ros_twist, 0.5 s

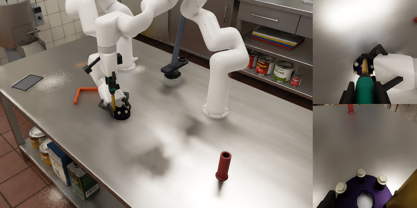R 394 10 23, 14 85 -52, 99 -16 0, 84. L 429 3 198, 0 -1 -100, -34 -94 0, 32. Camera 1080 887 861, -59 -55 -59, -68 73 0

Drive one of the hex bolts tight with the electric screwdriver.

right_twist: {linear: {x: 0.000, y: 0.000, z: 0.000}, angular: {x: 0.00, y: 0.00, z: 0.00}}
right_gripper: {position: 0.080}
left_twist: {linear: {x: -0.004, y: 0.001, z: -0.005}, angular: {x: 0.00, y: 0.00, z: 0.00}}
left_gripper: {position: 0.000}
